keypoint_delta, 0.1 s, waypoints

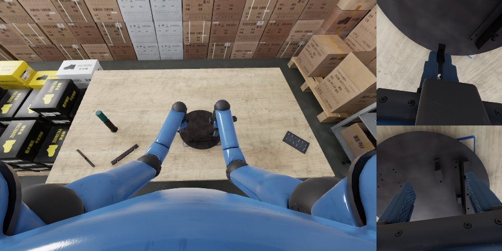R 169 800 439, 0 100 0, 4 0 -100, 80. L -44 814 440, 0 100 1, 43 1 -90, 10. Base. Camera 894, 0 87 50, 100 0 0

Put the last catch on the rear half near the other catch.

R500500501500501498500500498 L524500496495500507509500493 B500500500
